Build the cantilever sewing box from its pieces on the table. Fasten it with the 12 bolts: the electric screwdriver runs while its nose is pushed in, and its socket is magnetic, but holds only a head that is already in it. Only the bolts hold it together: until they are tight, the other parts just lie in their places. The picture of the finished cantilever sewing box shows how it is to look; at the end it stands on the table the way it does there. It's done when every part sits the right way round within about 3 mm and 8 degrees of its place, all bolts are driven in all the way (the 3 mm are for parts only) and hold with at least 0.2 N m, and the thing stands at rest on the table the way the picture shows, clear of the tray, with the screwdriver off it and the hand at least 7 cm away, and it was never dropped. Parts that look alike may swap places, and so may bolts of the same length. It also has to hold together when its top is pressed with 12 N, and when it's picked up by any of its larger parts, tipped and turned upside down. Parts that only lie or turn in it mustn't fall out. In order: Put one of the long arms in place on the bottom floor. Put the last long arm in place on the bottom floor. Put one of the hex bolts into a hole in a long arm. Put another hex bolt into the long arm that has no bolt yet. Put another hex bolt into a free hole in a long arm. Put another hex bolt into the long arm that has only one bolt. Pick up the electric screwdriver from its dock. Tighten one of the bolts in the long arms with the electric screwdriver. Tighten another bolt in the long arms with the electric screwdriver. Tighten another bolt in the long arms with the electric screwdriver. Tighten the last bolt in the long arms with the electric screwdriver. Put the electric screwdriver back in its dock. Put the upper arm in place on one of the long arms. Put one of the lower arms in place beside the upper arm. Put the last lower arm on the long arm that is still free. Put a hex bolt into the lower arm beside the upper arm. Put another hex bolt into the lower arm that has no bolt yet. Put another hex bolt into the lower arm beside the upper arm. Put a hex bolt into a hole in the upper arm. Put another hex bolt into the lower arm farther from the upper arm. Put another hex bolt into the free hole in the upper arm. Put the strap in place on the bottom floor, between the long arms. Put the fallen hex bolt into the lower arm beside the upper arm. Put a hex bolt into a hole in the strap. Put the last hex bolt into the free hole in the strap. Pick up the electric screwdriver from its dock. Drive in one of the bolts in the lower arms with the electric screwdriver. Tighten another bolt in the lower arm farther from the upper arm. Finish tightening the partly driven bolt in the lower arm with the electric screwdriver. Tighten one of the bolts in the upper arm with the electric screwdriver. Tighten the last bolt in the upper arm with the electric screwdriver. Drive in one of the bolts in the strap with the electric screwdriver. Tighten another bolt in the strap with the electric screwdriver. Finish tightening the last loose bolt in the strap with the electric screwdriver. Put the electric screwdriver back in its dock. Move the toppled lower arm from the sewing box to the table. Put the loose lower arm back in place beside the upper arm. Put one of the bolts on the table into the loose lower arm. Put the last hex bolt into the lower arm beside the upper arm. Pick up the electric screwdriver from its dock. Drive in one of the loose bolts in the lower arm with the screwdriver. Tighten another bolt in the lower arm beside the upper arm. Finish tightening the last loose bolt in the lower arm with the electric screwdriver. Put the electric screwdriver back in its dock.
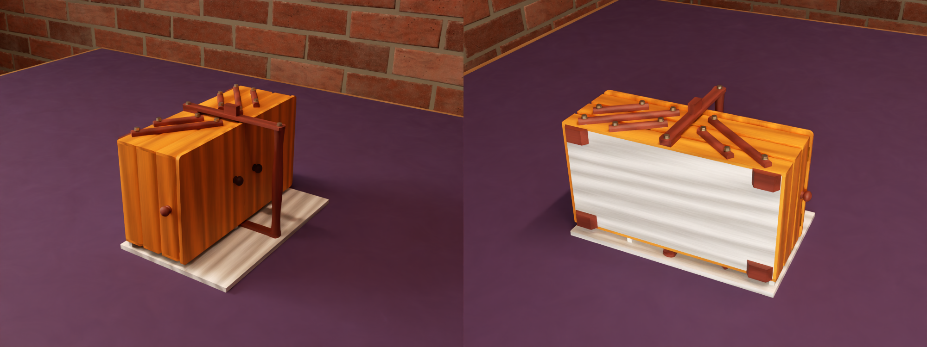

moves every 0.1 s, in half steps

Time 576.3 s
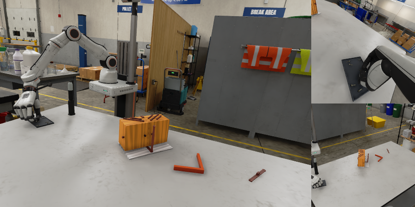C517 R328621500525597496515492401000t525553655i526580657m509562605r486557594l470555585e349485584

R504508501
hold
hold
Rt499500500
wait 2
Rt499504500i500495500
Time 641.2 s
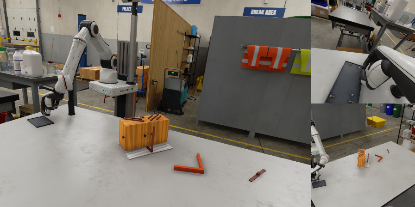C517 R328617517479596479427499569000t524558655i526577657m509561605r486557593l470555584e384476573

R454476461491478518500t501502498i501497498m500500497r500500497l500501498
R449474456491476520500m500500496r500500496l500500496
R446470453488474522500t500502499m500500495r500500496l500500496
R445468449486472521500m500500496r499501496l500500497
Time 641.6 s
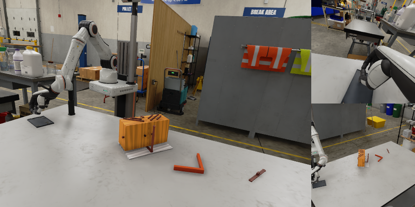C517 R316611507471591469417492555000t525558654i527576656m509562601r486557590l470556581e382476573

R453466449488470522500m500501497l500501498
R457466450489470520500m500501498r500501497l500501498
R460464448489470520500
R462464449489468518500m500500499
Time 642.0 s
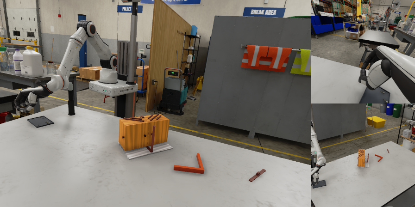C517 R306604494467584456408483536000t524558654i527576656m509563598r486558586l470557578e379476574

R467468450489466518500
R473470454492466516500
R479472460492468514500
R483470463494466515500
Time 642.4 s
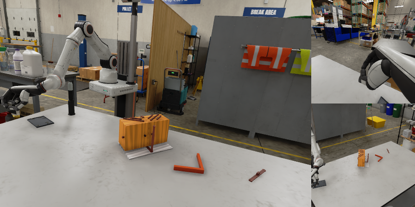C517 R301598484470578446405474515000t524558654i527576656m509562597r486558586l470557578e374477575

R486474467494466515500
R488476468494466515500
R489480470496466514500
R490480475498464514500
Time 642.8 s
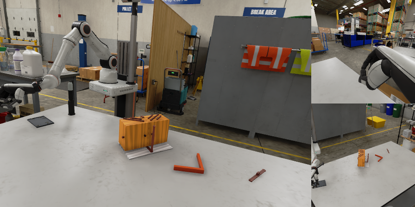C517 R297592474477574436408462489000t524558654i527576656m509562597r486558586l470557578e369477577

R493482480499464512500
R495486486499466512500
R496488491500466515500
R497488495501464513500
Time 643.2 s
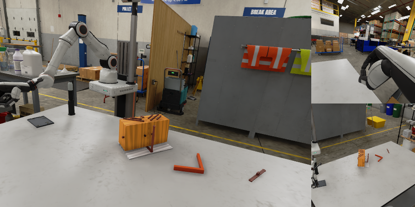C517 R297589470486573433417455469000t524558654i527576656m509562597r486558586l470557578e363478580

R498492501501464513500
R498496508503466513500
R499498510503466513500
R501498513503464513500
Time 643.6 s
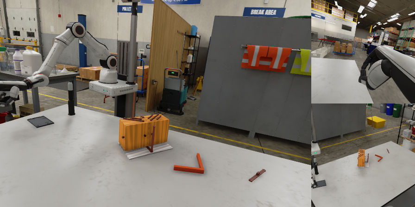C517 R297588470496574433435447445000t524558654i527576656m509562597r486558586l470557578e356479583

R502502517503464511500
R503502519503466511500
R504504524503466511500
R508506527503464511500
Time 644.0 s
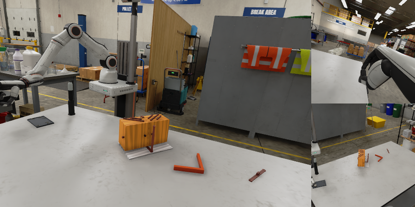C517 R298589474506576435457444429000t524558654i527576656m509562597r486558586l470557578e350481587

R509506529503464511500
R511508530504464509500
R515510531504464509500
R518512534506464510500
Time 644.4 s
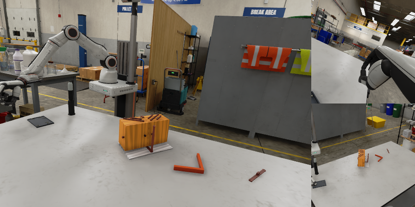C517 R302592480516579441482443420000t524558654i527576656m509562597r486558586l470557578e344484590

R520512536506464508500
R524512535504464507500
R524514535505464505500
R526514536507464506500
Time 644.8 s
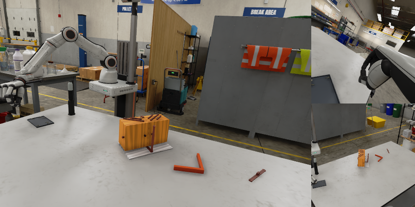C517 R306595487524582448505446416000t524558654i527576656m509562597r486558586l470557578e340488592

R526516536509464506500
R526516536509462506500
R524518535509464504500
R526520536509464504500
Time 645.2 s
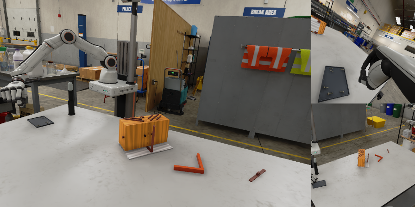C517 R313599496533587463533452419000t524558654i527576656m509562597r486558586l470557578e338492591

R526518534509464504500
R527518532511464505500
R527518532511464505500
R526520534511466505500
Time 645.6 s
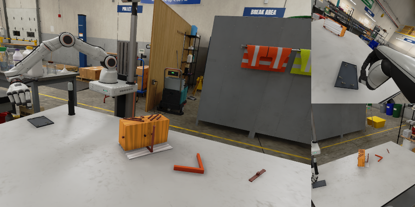C517 R318604503537590477554459426000t524558654i527576656m509562597r486558586l470557578e337497589

R525518531513466505500
R525518529513464507500
R524518527513466507500
R522518526514468508500
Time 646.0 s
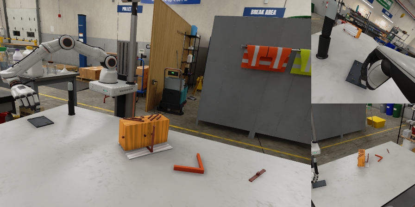C517 R324609511535593496575469442000t524558654i527576656m509562597r486558586l470557578e338502585

R519516523514466508500
R515516520514466508500
R516516517516468508500
R517514515516468510500
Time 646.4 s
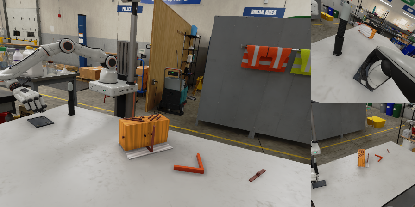C517 R327613517528595515589480460000t524558654i527576656m509562597r486558586l470557578e340508579

R516512510513468512500
R514512508515468512500
R514512504515470512500
R516514500513472512500
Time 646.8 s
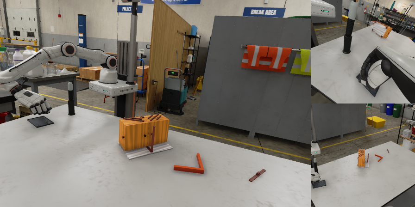C517 R329616519516594529597490478000t524558654i527576656m509562597r486558586l470557578e345513572

R513516499510478511500
R508520500506486508500
R504512501
hold
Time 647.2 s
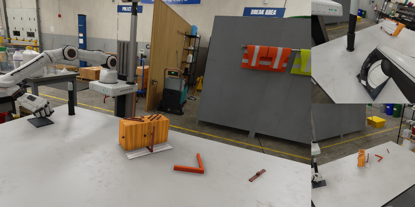C517 R331620520505593537600498492000t524558654i527576656m509562597r486558586l470557578e349518568

hold
R501498502500500500500
hold
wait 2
R499500502
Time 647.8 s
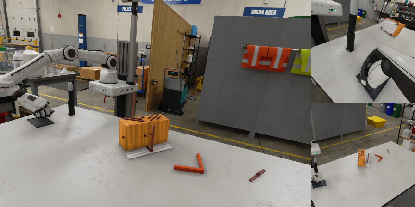C517 R331620520505593537600498492000t524558654i527576656m509562597r486558586l470557578e349518568

R499502502
R501504502
R501504502
hold
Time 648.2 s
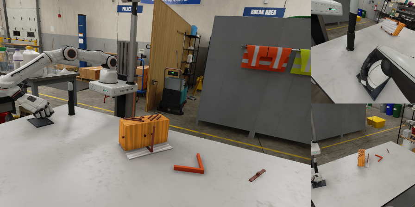C517 R331621520505593537600498492000t524558654i527576656m509562597r486558586l470557578e349518568

R500498500
R499498496
R500498494
R500500494
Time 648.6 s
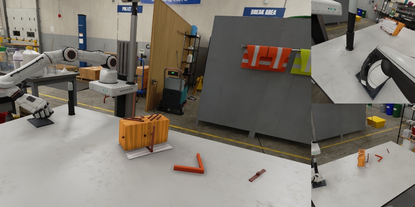C517 R330621518505593537600498492000t524558654i527576656m509562597r486558586l470557578e349520568

R500498494
R500498492
R500498492
R500500494
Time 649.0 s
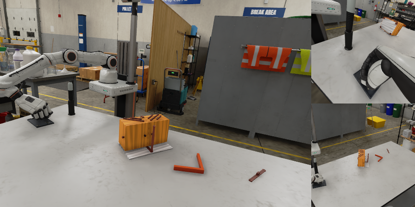C517 R330621516505593537600498492000t524558654i527576656m509562597r486558586l470557578e349523567

R500498494
R502498492
R502498492
R499488487t501500500i500499500m500500502r500500502l500500501
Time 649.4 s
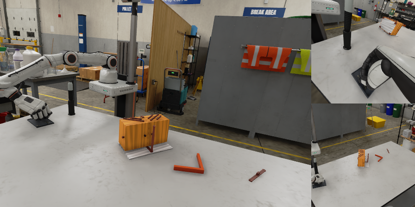C517 R330621514505593537600498492000t524558654i527576656m509562597r486558586l470557578e349526567

R498476483t500497500i499502500m500500503r500498504l501499503
R499478479t500495500i499504500m500500503r500499507l501498504
R500488477i499504500m500500503r500499506l501498504
R502496486m500500503r500500503l500500503
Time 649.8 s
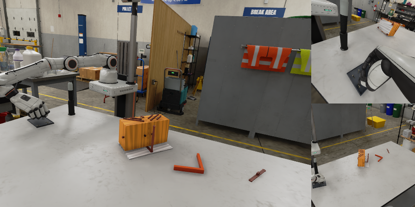C517 R329617509505593537600498492000t524554654i526580656m509562601r486557593l471555583e350535566

Rm500500503r500500501
Rm500500503l500501502
Rm500500503l500500501
hold
R501498504
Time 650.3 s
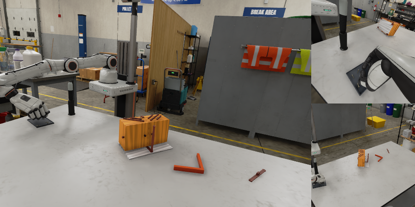C517 R330617509505593537600498492000t524553654i526581657m509562605r486557593l470555585e350539566

hold
hold
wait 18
R507498498498506501500
R516500488495516503500
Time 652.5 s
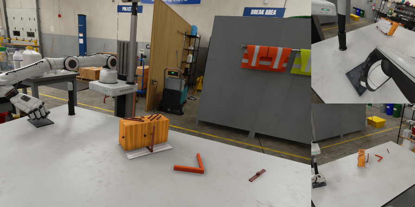C517 R331617508506593536599498489000t524553654i526581657m509562605r486557593l470555585e350535566

R520498480493524504500
R521500476493528504500
R522498477491530504500
R525500475490530506500
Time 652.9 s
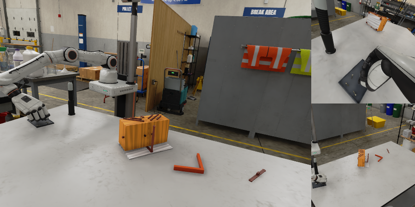C517 R336618502510595531595500468000t524553654i526581657m509562605r486557593l470555585e350521567

R523498475490530506500
R525498475490530506500
R522498479490528506500
R521498483491524504500
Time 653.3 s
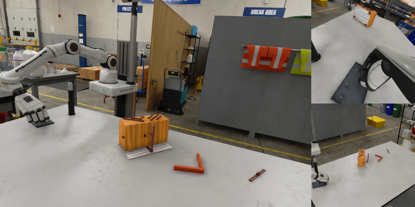C517 R341619496512596524585502448000t524553654i526581657m509562605r486557593l470555585e353508568

R514498487493518502500
hold
hold
hold
R501498502
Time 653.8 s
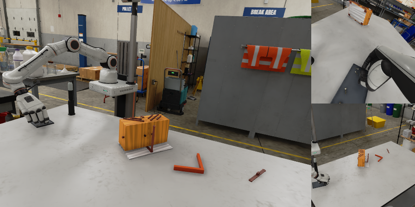C517 R342619495512597521582502443000t524553654i526581657m509562605r486557593l470555585e354503569

R501498502
hold
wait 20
R503498505
R511498513
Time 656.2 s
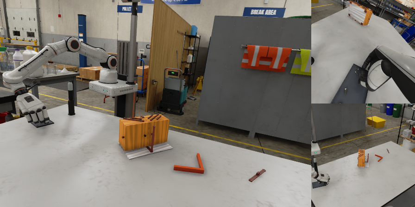C517 R343619495512597521582502443000t524553654i526581657m509562605r486557593l470555585e354503570

R518500519
R518506517
R513510514
R506512508
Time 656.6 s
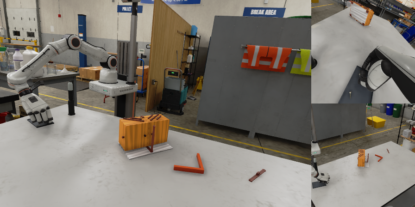C517 R346620498512597521582502443000t524553654i526581657m509562605r486557593l470555585e355500570

R501506502
R499502502
hold
hold
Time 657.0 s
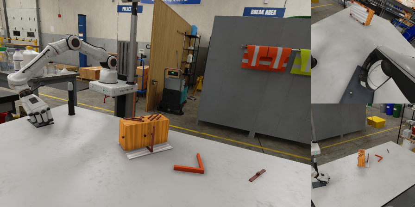C517 R346622499512597521582502443000t524553654i526581657m509562605r486557593l470555585e355500570

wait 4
R499500502
hold
hold
hold
R501500502
hold
Rt500504501i500496501
hold
